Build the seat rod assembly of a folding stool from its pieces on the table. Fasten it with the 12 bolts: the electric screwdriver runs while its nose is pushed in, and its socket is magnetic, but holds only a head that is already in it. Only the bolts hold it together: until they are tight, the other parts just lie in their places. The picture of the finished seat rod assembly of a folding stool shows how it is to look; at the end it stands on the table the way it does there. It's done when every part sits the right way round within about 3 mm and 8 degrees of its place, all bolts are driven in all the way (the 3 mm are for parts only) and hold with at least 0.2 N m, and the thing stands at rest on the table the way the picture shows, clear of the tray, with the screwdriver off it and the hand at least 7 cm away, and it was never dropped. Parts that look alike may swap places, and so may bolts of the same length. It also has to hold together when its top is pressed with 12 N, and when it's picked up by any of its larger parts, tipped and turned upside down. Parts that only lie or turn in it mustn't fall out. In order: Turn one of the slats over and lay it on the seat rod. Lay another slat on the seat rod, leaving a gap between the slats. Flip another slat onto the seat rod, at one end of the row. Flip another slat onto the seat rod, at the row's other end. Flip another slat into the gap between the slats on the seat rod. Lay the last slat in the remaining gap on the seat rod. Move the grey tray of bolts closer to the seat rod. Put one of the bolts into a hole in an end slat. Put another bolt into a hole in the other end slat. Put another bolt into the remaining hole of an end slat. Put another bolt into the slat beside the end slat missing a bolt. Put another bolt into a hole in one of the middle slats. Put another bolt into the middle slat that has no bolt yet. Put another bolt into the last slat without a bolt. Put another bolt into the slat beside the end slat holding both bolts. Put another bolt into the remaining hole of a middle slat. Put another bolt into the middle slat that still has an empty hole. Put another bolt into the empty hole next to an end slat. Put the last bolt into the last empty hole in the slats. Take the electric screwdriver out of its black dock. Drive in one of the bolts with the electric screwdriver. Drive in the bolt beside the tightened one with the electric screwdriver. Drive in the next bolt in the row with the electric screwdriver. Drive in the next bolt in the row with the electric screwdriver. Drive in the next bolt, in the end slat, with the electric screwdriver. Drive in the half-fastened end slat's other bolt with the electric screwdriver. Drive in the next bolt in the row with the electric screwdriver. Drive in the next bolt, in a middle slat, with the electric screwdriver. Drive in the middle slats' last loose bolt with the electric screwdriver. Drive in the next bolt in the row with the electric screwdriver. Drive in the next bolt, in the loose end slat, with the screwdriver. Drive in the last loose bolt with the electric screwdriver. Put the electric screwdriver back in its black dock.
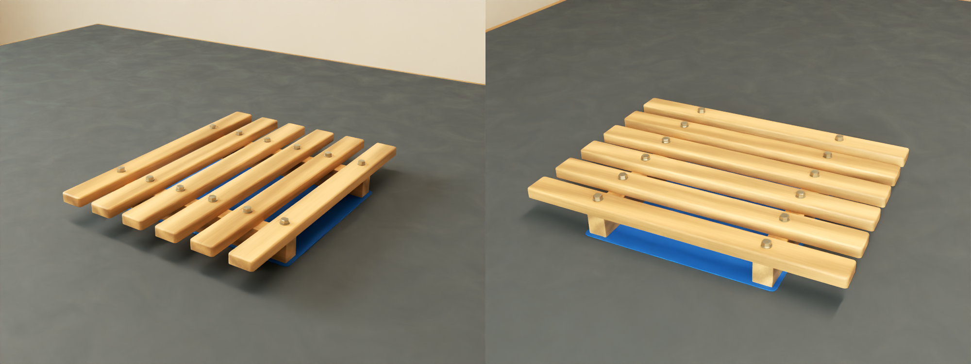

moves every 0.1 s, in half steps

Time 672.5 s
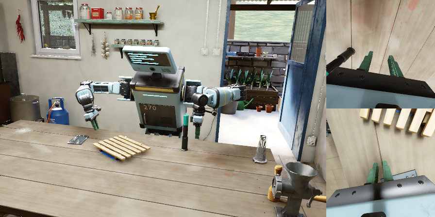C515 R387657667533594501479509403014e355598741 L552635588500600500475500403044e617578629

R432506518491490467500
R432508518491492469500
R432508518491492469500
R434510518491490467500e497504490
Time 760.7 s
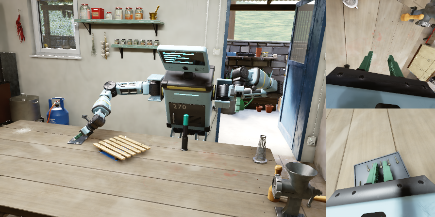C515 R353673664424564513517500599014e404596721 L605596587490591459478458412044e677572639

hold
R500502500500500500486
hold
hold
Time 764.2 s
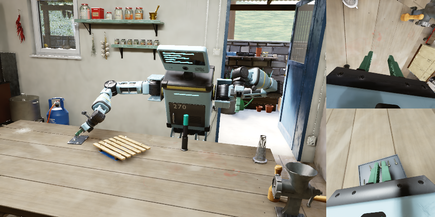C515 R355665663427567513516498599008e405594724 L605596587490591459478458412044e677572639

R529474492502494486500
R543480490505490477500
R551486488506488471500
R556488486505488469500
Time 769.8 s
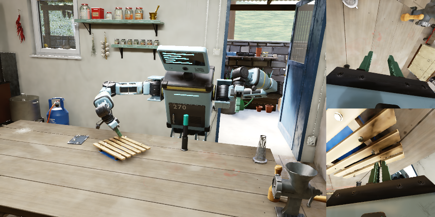C515 R433660646544586527449499586008e405592705 L605596587490591459478458412044e676573639

R500516500500498498500
R500514500
R500510500498498500500
R500506500
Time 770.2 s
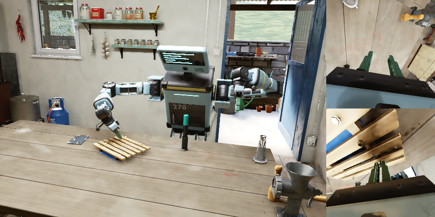C515 R433663646544586527448500585008e405593704 L605596587490591459478458412044e676573639

R500504500500500500500
hold
hold
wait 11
R500502500
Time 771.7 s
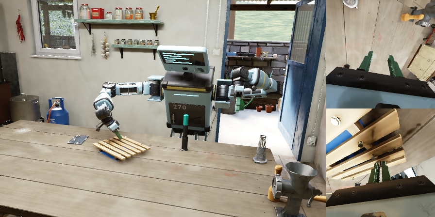C515 R433663646544586527448500585008e405593704 L605596587490591459478458412044e676573639

R500504500
R500506500
R500506500
R500504500500500500515
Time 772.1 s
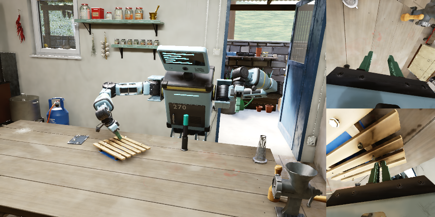C515 R433664646544586527448500585009e405594704 L605596587490591459478458412044e676573639

R500502500500500500506
hold
hold
hold
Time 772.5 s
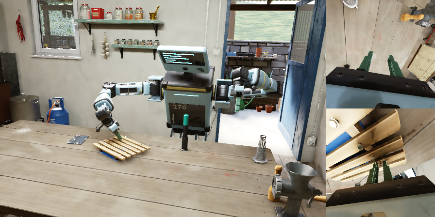C515 R433664646544586527448500585014e405594704 L605596587490591459478458412044e676573639

hold
hold
hold
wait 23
R500496500
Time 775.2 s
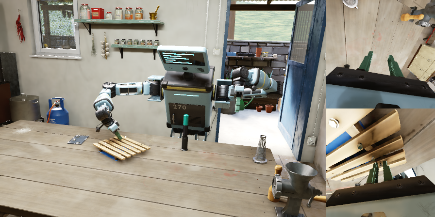C515 R433664646544586527448500585014e405594704 L605596587490591459478458412044e676573639

R500492500
R498486500
R494482501500500502500
R490482501499502506500
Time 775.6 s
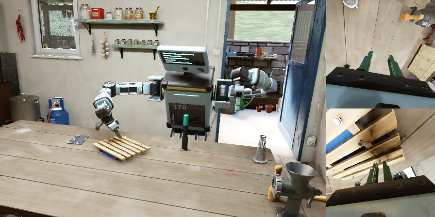C515 R432661646543586526448500585014e405593705 L605596587490591459478458412044e676573639

R482482503498506510500
R471482508496506517500
R461486512495508521500
R453492513494510525500
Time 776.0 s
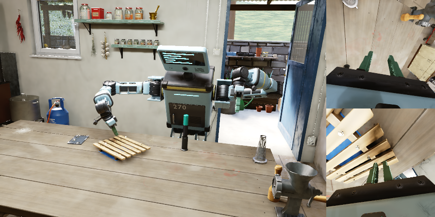C515 R425658648532592521453496588014e404591710 L605596587490591459478458412044e676573639

R445496514494512529500
R442498519495512531500
R442498521493512533500
R442498519493512533500
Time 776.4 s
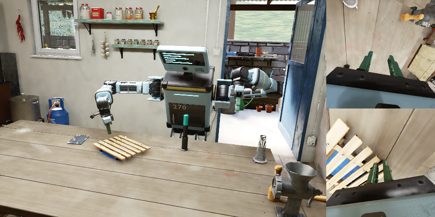C515 R413657652511598514464491593014e404591719 L605596587490591459478458412044e676573639

R442500517493512533500
R444504518493512533500
R444504518493512531500
R444502516493512531500
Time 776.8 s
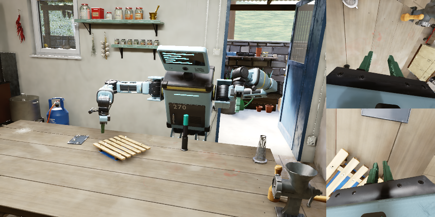C515 R400658656487599509476488596014e405592726 L605596587490591459478458412044e676573639

R444502514493512533500
R442502515495512533500
R442502517495512531500
R442504519493512531500
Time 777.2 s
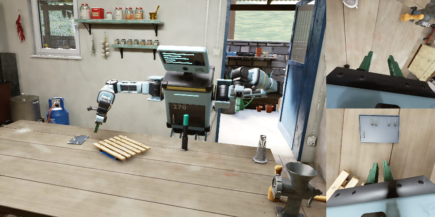C515 R387658659464593506488489599014e405593731 L605596587490591459478458412044e676573639

R442506521493514533500
R444504518493514533500
R446506516493512533500
R446506518493512533500
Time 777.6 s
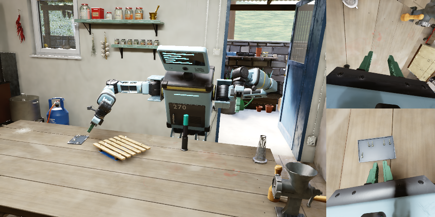C515 R374659663442581506500493600014e406593734 L605596587490591459478458412044e676573639

R448506518493512531500
R452508517494510529500
R458510516496508525500
R468514513495508519500
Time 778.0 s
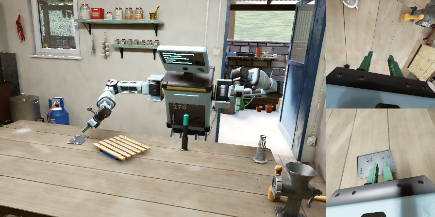C515 R364661667427568508509498600014e406594734 L605596587490591459478458412044e676573639

R479518509496506515500
R488518504
R494514501501500504500
R498512500500500502500
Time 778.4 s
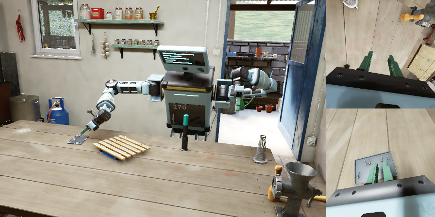C515 R362665668424564508511500599014e406594732 L605596587490591459478458412044e676573639

R500508500
hold
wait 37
R498502500500502500500
R492506503
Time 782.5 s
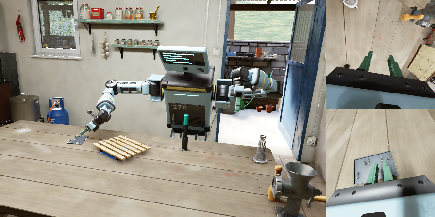C515 R362666668424564509511500599014e405595731 L605596587490591459478458412044e676573639

R484510504500502500500
R478516503500504500500
R476520504500506500500
R477522506
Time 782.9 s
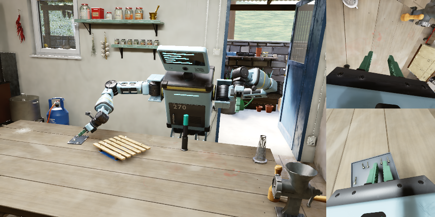C515 R357669669424564511514500599014e405595729 L605596587490591459478458412044e676573639

R481520505500502500500
R486516504500502500500
R492512501
R496506501
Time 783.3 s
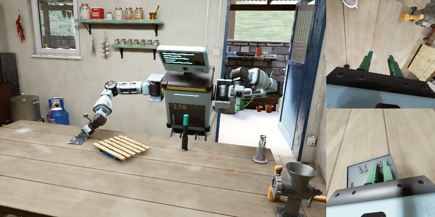C515 R354673670424564512516500599014e405596727 L605596587490591459478458412044e676573639

R498502500
R498502500500500500486
hold
hold
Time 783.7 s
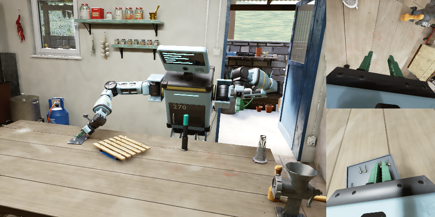C515 R354673670424564512516500599008e405596727 L605596587490591459478458412044e676573639

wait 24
R500500500
R500496500
R500488500
R500478500
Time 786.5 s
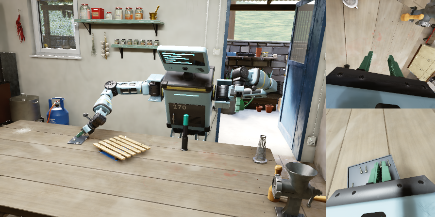C515 R354671670424564512516500599008e405596728 L605596587490591459478458412044e676573639

R504472499500500498500
R511468494499500496500
R523468489499502492500
R536468481496502486500
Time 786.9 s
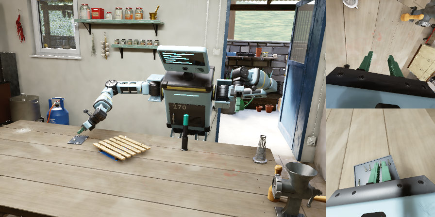C515 R358664668427568512516500599008e405594730 L605596587490591459478458412044e676573639

R551470474495502479500
R567474472496502472500
R580478466494502471500
R587484461493502467500
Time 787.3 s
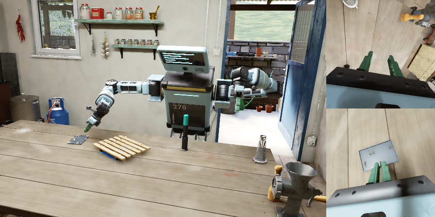C515 R373658661443582509518501598008e405593731 L605596587490591459478458412044e676573639

R591488456493504465500
R593490456493504465500
R594492456493502465500
R598494455493502465500
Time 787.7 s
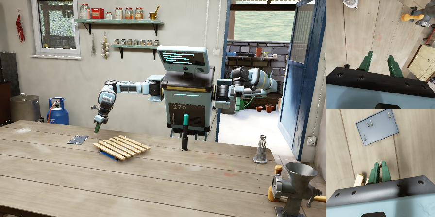C515 R394656651467594505520502598008e405593725 L605596587490591459478458412044e676573639

R596494455493502465500
R593496458493504465500e499492466
R593498458493504465500 Le500500500
R593498458493502465500e499496466
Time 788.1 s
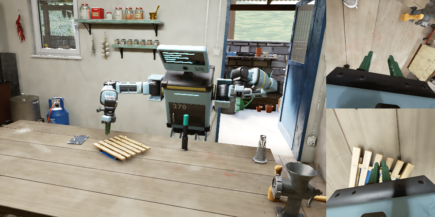C515 R415656642493600500523501597008e404592718 L605597587490591460478458412044e676573639

R593496460495502464500
R594492454493502465500
R596500455493502465500
R596498455491504465500
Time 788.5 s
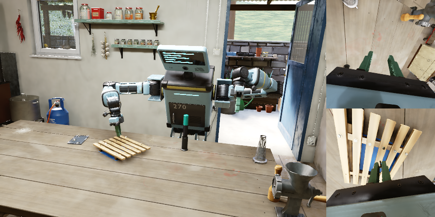C515 R436654632519598495525500597008e405593709 L605596587490591459478458412044e676573639

R595502458491504465500e503504467
R589504458493502465500
R581506462493502469500
R568512466494502475500
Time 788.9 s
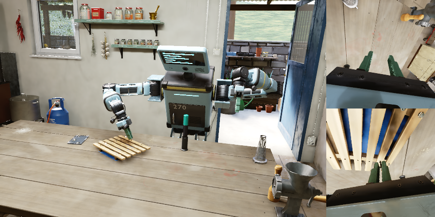C515 R455656623542590490526499596008e406595701 L605596587490591459478458412044e676573639

R550516472495502481500
R536514481496502486500
R523510491497500492500
R508508497
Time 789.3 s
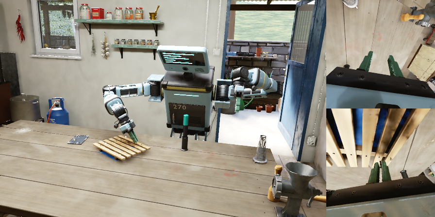C515 R463658620550586488527499596008e407598697 L605596587490591459478458412044e676573639

R500506500
R500504500
hold
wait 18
R500506500
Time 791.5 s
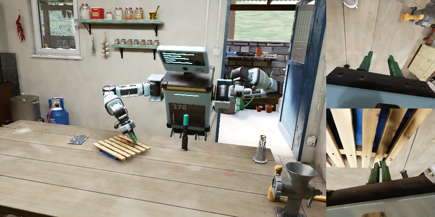C515 R462659619550586487527499596008e407598697 L605596587490591459478458412044e676573639

R500512500
R500516500498498500500
R500514498
R500508498
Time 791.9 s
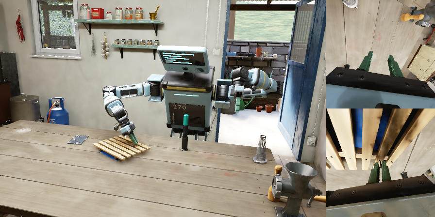C515 R462662619550586487526499597008e407599697 L605596587490591459478458412044e676573639

R502504500
R502504500
hold
R500502500
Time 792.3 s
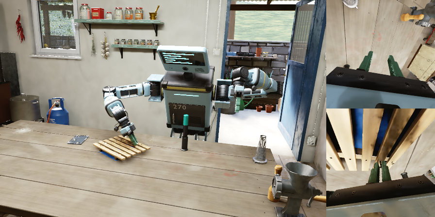C515 R463663619550586487526500597008e407599696 L605596587490591459478458412044e676573639

hold
hold
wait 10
R500504500
R500506500
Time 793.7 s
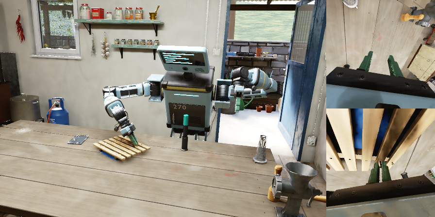C515 R463663619550586487526500597008e407600696 L605596587490591459478458412044e676573639

R500506502
R500504502500498500515
R500504502500498500506
hold
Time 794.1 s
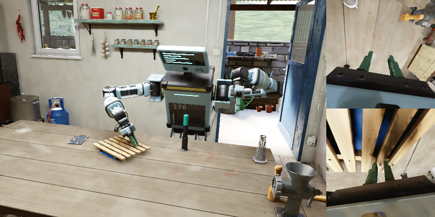C515 R463664619550586488525500597017e407600696 L605596587490591459478458412044e676573639

R500500500
hold
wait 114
R500498500
R500496500
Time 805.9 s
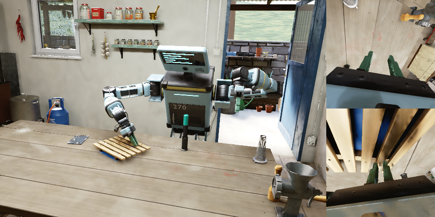C515 R463664620550586488525500597014e407600696 L605596587490591459478458412044e676573639

R500492500
R498488500
R492484501500500502500
R482480501501500506500
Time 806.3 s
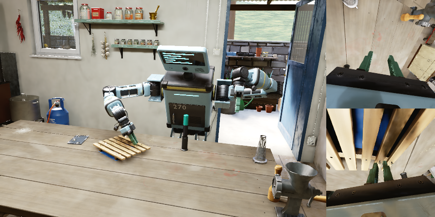C515 R462662620550586488525500597014e407599697 L605596587490591459478458412044e676573639

R472480504502500512500
R461484508505500518500e497478507
R447488514506500523500
R434490518506498529500
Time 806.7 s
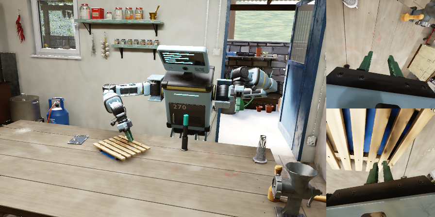C515 R453658621538592490525500597014e406595699 L605596587490591459478458412044e676573639

R426494521507498531500
R420496520507498533500
R418498522509498535500
R420498520509498535500
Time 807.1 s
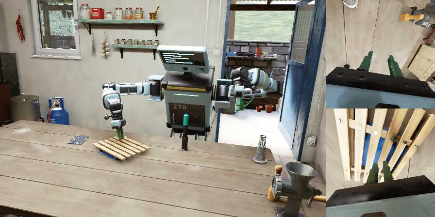C515 R436657626514599496523501597014e406593702 L605596587490591459478458412044e676573639

R420498520508498537500
R420500520508498537500
R420504522507500535500e499492506
R418504522507500535500
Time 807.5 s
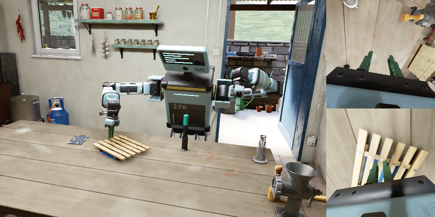C515 R418657631487599502522501597014e405592704 L605596587490591459478458412044e676573639

R418502522507498535500
R418504522509498535500
R418504520509498535500
R420506520507498535500
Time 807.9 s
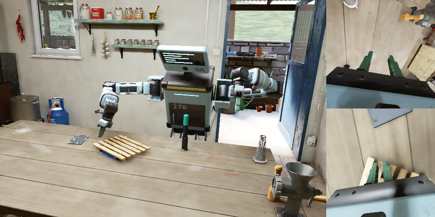C515 R400658636461592508521501598014e405592705 L605596587490591459478458412044e676573639

R422506522507498535500
R424506521507498535500
R426510521507498535500e500502502
R432512518507498531500
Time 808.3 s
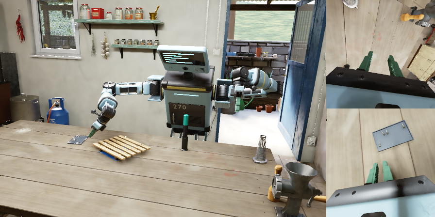C515 R383659641438578512519500598014e405593707 L605596587490591459478458412044e676573639

R440514515506498527500
R453518513505500521500
R467518509502500516500
R481518505501498510500
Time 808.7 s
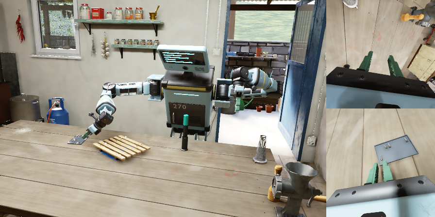C515 R372663643426566514518500598014e405595706 L605596587490591459478458412044e677573639

R490514503
R498510500500500502500
R500508500
hold
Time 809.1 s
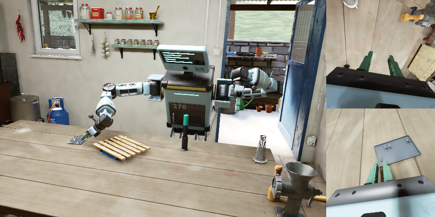C515 R371666644424564514518500598014e405596705 L605596587490591459478458412044e677573639

hold
hold
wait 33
R498502500500498500503
R488506502500492500500
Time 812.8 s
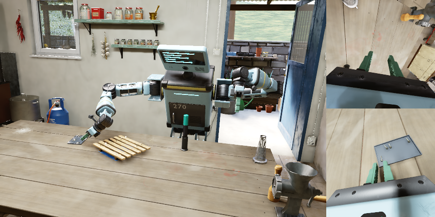C515 R370666644424564513516500599017e405596705 L605596587490591459478458412044e677573639

R479512505500484500496
R471516510500478500500
R469518511500476500500
R477518507500482500500
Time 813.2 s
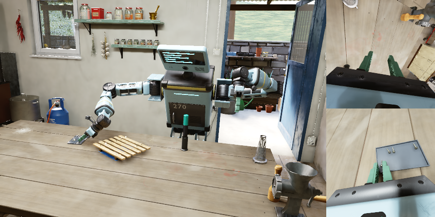C515 R364669646423564501501499600012e405597712 L605596587490591459478458412044e677573639

R486518504498490500500
R492512503
R497506505
R499502506
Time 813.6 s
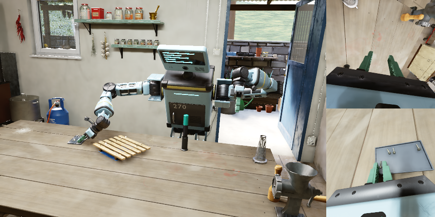C515 R363672646423564498498500600012e405597713 L605596587490591459478458412044e677573639

R501502508
R501504506
R501504504
R500504502
